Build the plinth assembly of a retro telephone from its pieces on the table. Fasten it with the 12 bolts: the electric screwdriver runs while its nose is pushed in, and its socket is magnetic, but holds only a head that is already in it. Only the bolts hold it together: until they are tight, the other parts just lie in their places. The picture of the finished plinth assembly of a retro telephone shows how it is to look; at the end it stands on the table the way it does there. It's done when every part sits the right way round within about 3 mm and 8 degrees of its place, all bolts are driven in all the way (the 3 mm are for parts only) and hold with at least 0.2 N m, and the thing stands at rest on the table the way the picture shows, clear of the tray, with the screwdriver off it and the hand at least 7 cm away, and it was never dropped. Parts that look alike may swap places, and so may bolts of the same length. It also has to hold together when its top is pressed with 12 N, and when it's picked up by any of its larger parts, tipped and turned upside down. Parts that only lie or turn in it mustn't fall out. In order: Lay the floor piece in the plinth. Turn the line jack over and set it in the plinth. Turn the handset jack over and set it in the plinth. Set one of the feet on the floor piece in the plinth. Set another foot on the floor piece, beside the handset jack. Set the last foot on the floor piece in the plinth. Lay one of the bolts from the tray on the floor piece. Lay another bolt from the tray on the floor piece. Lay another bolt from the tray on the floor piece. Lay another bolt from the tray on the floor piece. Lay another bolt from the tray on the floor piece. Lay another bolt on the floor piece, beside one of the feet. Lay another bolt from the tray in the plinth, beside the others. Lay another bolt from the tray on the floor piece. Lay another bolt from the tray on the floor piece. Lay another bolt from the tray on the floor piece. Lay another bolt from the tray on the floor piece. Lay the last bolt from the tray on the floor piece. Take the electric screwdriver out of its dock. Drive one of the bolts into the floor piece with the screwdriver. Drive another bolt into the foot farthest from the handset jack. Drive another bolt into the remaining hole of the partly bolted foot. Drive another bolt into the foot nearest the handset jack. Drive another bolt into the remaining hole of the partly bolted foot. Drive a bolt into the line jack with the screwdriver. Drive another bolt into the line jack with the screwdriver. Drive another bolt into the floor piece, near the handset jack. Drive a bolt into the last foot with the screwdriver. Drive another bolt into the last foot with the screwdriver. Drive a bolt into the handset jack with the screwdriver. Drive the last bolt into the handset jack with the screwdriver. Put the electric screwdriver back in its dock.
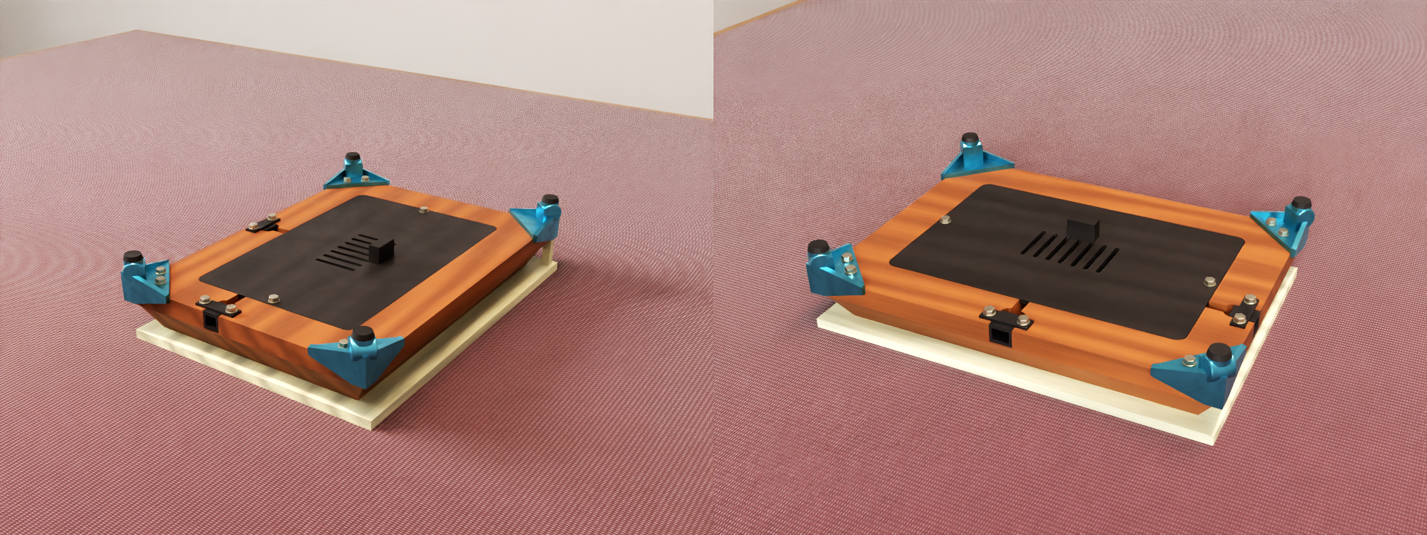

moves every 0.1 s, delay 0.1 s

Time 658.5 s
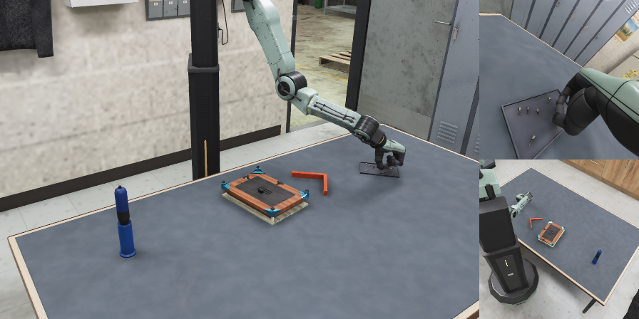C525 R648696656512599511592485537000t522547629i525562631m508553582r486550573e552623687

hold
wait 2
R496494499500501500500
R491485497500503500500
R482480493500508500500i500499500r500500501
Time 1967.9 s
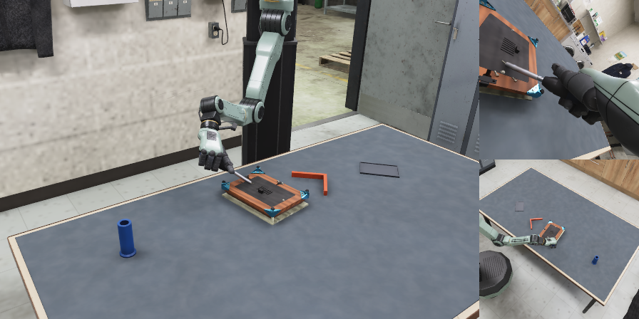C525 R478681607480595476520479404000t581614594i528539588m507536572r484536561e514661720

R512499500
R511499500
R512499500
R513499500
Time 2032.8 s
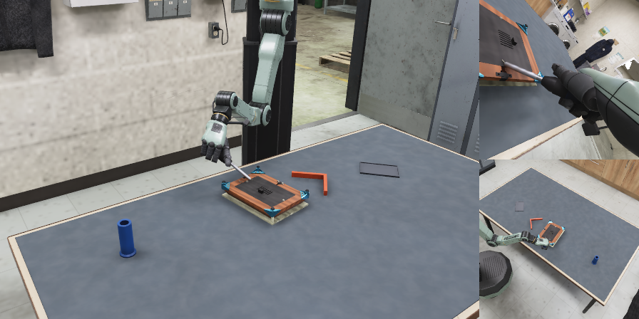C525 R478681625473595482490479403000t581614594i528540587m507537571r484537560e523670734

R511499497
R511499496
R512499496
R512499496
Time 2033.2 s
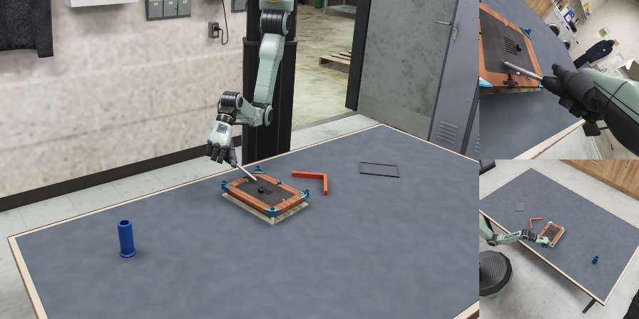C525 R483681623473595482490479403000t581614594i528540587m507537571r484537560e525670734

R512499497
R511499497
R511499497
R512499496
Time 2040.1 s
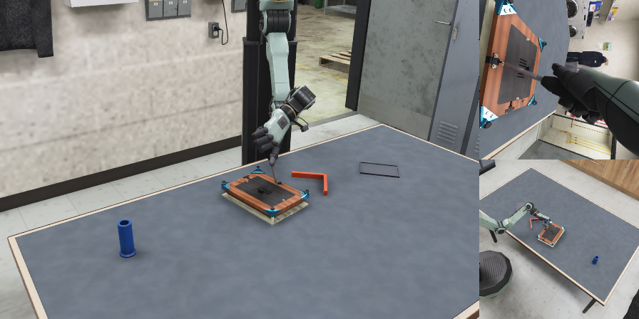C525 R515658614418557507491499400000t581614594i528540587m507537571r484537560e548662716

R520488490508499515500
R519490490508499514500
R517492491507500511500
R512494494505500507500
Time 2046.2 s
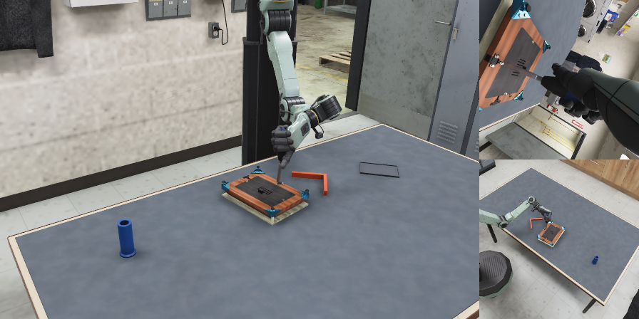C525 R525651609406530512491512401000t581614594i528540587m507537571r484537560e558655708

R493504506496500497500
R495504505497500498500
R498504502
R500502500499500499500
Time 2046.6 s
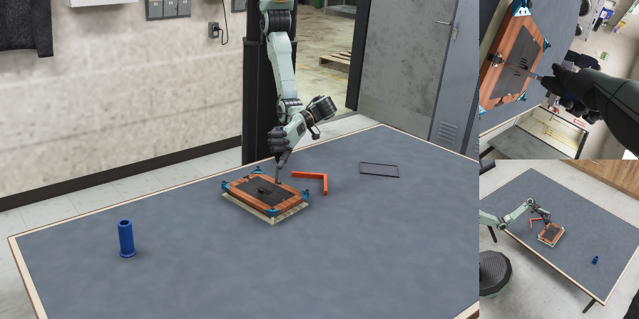C525 R522654611407534511491507401000t581614594i528540587m507537571r484537560e556658712

R500503500
R499504500
R499505500
R499505501
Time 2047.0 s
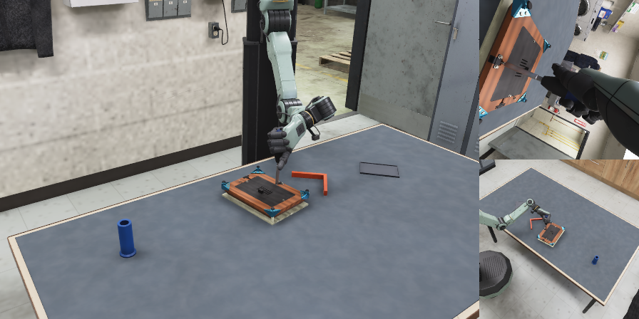C525 R522655611407535510491506401000t581614594i528540587m507537571r484537560e556658712

R499505501
R499505500
hold
hold
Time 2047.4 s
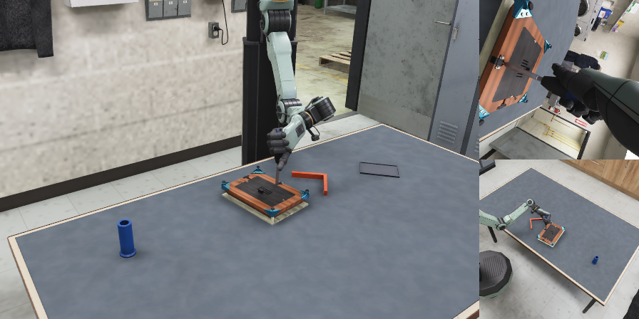C525 R522656611407536510492506401000t581614594i528540587m507537571r484537560e556659712

hold
R500502500
R500500500
R501497500
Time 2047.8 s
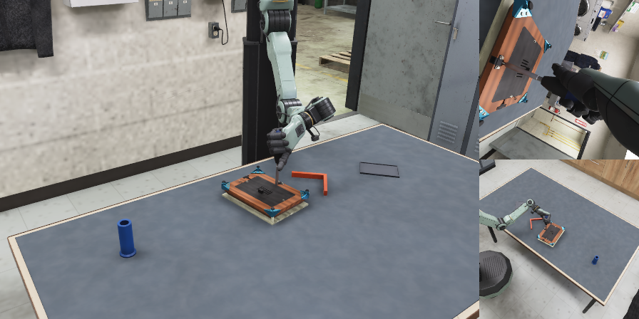C525 R522655611407536510491505401000t581614594i528540587m507537571r484537560e556659712

R501495500
R501491500
R501488501
R501490501
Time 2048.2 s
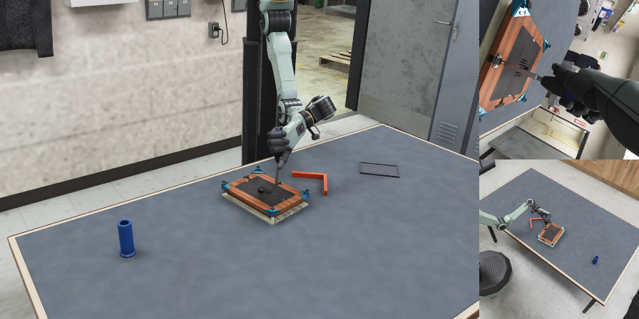C525 R522654611407535510491506401000t581614594i528540587m507537571r484537560e556658712

hold
hold
hold
hold
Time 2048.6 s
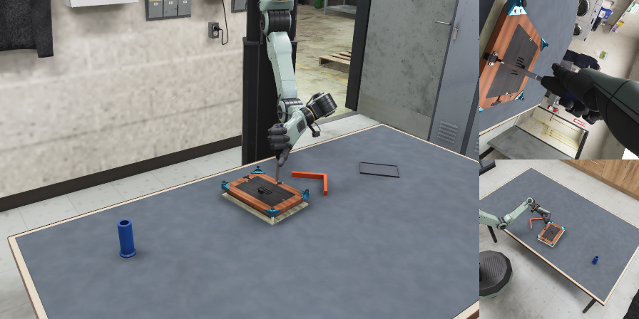C525 R523651611407534510491506401000t581614594i528540587m507537571r484537560e556658711

hold
hold
hold
hold
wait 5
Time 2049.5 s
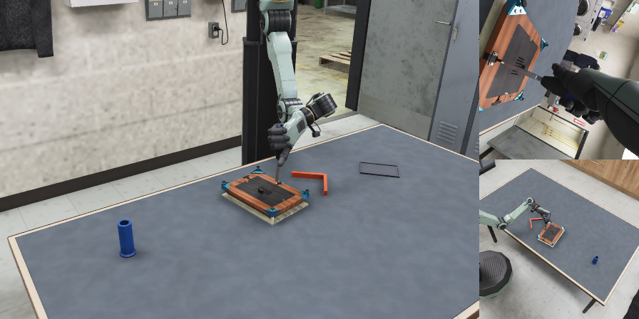C525 R523651611407534510491506401000t581614594i528540587m507537571r484537560e556658711

hold
hold
hold
hold
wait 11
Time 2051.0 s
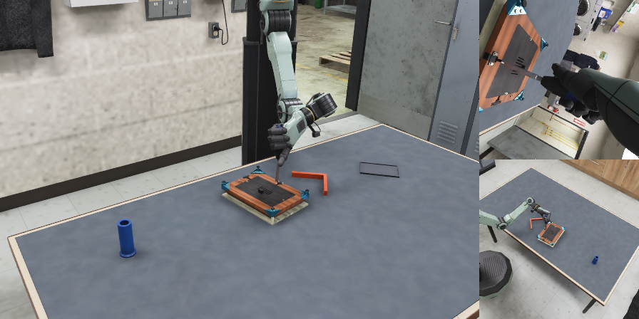C525 R523651611407534510491506401000t581614594i528540587m507537571r484537560e556658711

hold
hold
hold
hold
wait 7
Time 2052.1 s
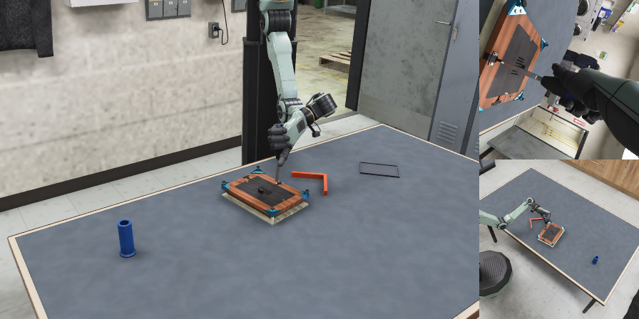C525 R523651611407534510491506401000t581614594i528540587m507537571r484537560e556658711

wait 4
R499496500
R497490501500498499500
R494485502500495499500
R487487504500490499500
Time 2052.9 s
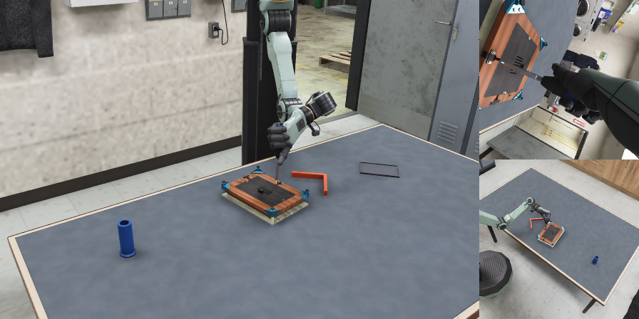C525 R522649611407534509492506400000t581614594i528540587m507537571r484537560e556658711

R481490506500486499500
R479494508500484498500
R479496508500483498500
R479498508499483499500
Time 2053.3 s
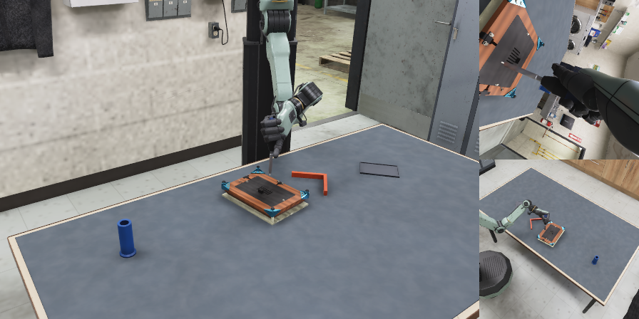C525 R515645613407536491512506401000t581614594i528540587m507537571r484537560e550663718

R480500507499483499500
R480501506500483499500
R481501506500483499500
R481503507500484498500
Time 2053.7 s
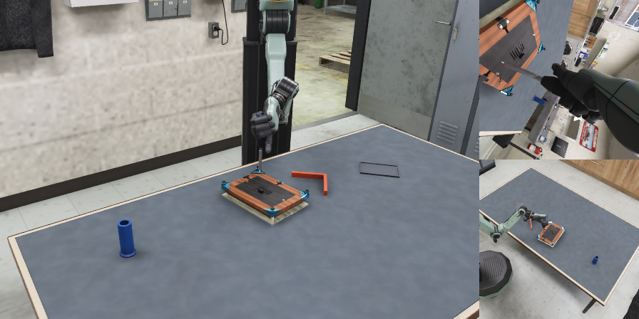C525 R506645615413536467538506407000t581614594i528540587m507537571r484537560e542669728

R483505507500485498500
R487508505500488499500
R492508503500493499500
R496504501500497499500
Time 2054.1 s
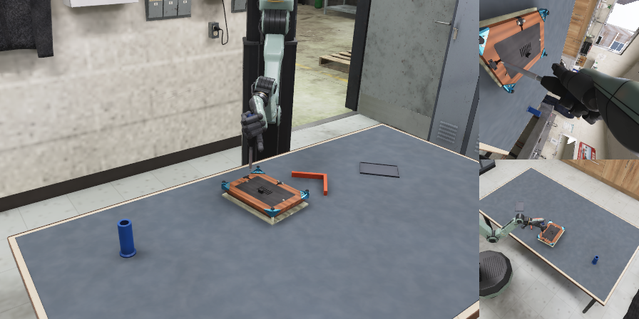C525 R500647617423537448557505418000t581614594i528540587m507537571r484537560e535672736

hold
hold
hold
hold
hold
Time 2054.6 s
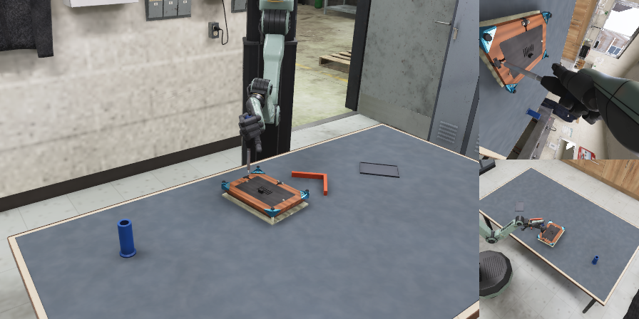C525 R499649617424537446559505420000t581614594i528540587m507537571r484537560e535672737

hold
hold
hold
hold
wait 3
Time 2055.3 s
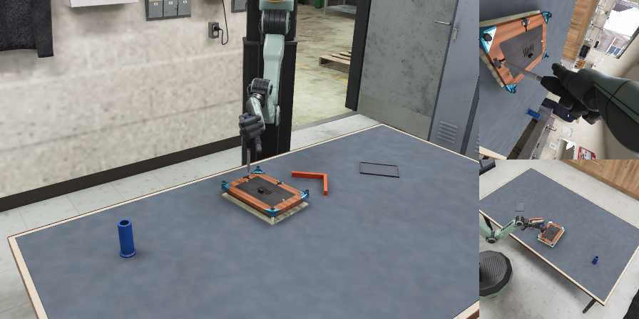C525 R499649617424537446559505420000t581614594i528540587m507537571r484537560e535672737

hold
hold
hold
hold
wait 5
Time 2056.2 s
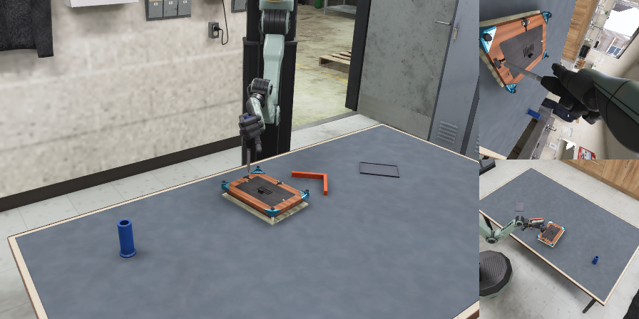C525 R499649617424537446559505420000t581614594i528540587m507537571r484537560e535672737

hold
hold
hold
hold
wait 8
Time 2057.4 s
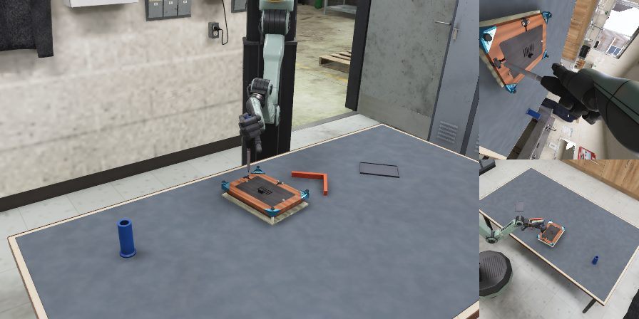C525 R499649617424537446559505420000t581614594i528540587m507537571r484537560e535672737

hold
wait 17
R501500500
R500503501
R500507501
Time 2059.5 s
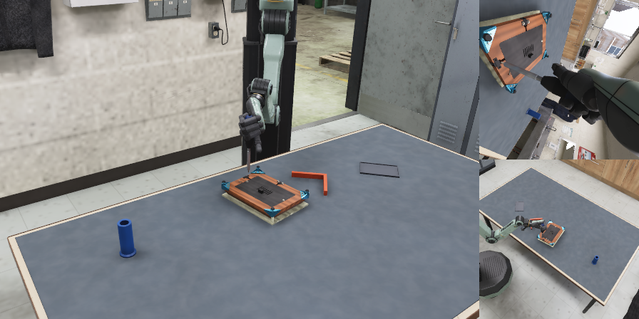C525 R499649617424537446559505420000t581614594i528540587m507537571r484537560e535672737

R500507501
R500505500
hold
R500500501
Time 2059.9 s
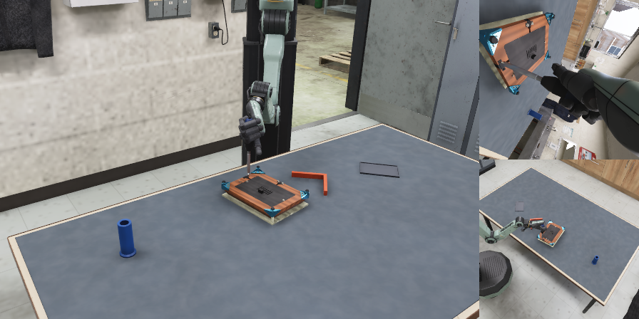C525 R499652617424537446559505420000t581614594i528540587m507537571r484537560e535673739

R500499501
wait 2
R500500500
hold
R500501500
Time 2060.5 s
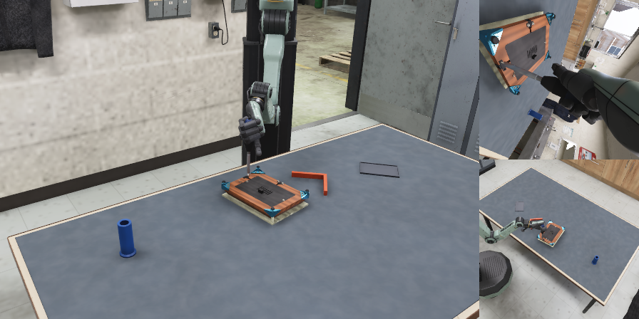C525 R499652617424537446559505420000t581614594i528540587m507537571r484537560e535673739

R500501500
R500501500
hold
R500500501
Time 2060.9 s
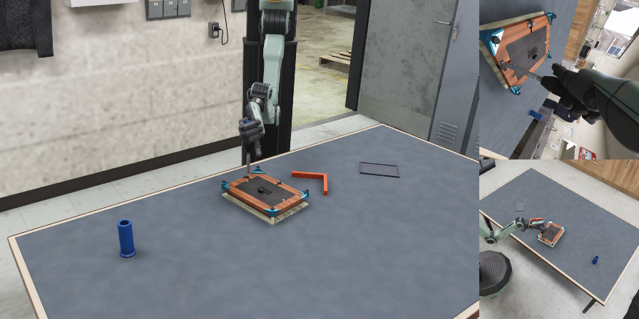C525 R498653617424537446559505420000t581614594i528540587m507537571r484537560e535673739

hold
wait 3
R500500500
hold
hold
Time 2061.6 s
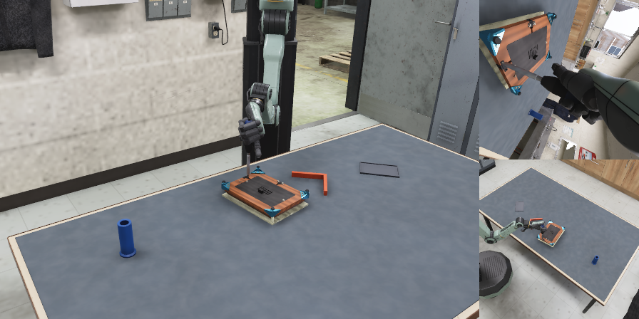C525 R498653617424537446559505420000t581614594i528540587m507537571r484537560e535673739

R501500501
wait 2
R500499500
R500498500
R501498500
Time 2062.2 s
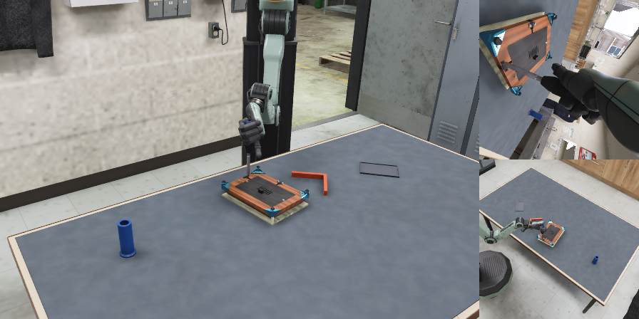C525 R499653617424537446559505420000t581614594i528540587m507537571r484537560e535673740

R501499500
R501501500
R500502500
R500503500
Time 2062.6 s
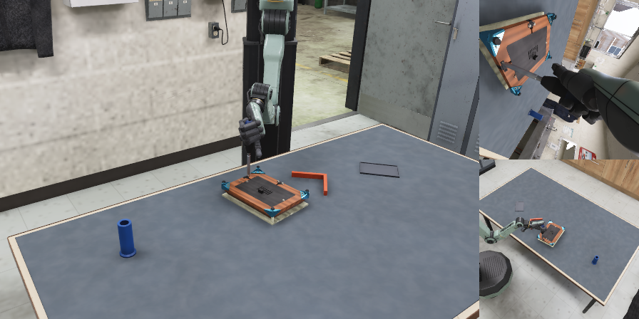C525 R499653617424537446559505420000t581614594i528540587m507537571r484537560e535673740

R500503500
R500504500
R499505500501500500500
R499505500
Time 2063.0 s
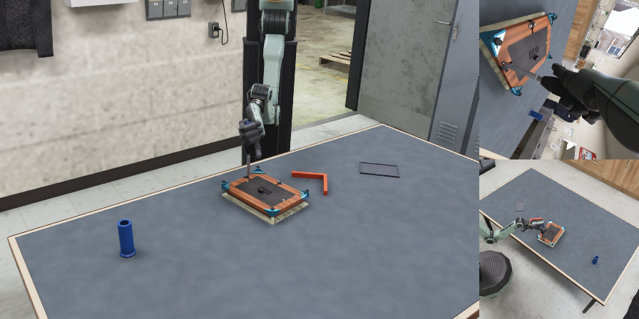C525 R499654617424538446559504420000t581614594i528540587m507537571r484537560e535673740

R500505500
hold
hold
hold
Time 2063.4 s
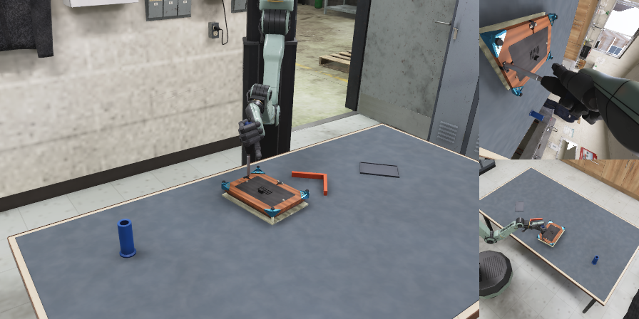C525 R499655617425538447559505420000t581614594i528540587m507537571r484537560e535673740

hold
hold
R500504501
hold
